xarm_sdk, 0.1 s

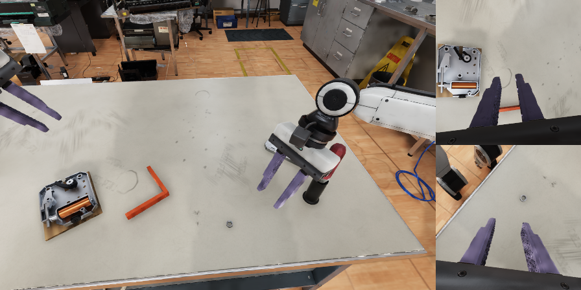R 434 -112 894, -17 30 -94, 78 62 6, 45. L 508 399 1043, 41 -11 -91, 70 -60 39, 26. Base. Camera 151 3 1335, 71 3 -70, 4 -100 0
right.set_servo_cartesian([433.9, -111.9, 894.2, 176.6, -19.9, 129.3])
right.set_gripper_position(300)
left.set_servo_cartesian([508.2, 398.7, 1042.9, 156.8, -9.6, 53.6])
left.set_gripper_position(170)
base.move(0.0, 0.0, 0.0)

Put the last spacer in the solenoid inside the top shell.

right.set_servo_cartesian([425.2, -72.5, 868.9, 177.9, -24.1, 131.8])
left.set_servo_cartesian([508.8, 398.4, 1044.2, 156.9, -9.7, 53.6])
